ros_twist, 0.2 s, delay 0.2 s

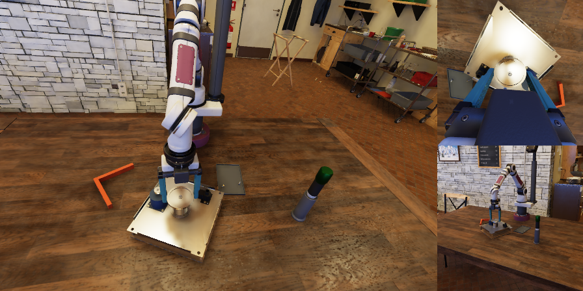R 413 -59 874, -1 0 -100, 6 -100 0, 72. Camera 755 -66 1329, -75 20 -62, 17 98 11

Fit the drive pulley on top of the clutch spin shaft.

twist: {linear: {x: 0.000, y: 0.001, z: 0.000}, angular: {x: -0.07, y: -0.01, z: 0.15}}
gripper: {position: 0.062}
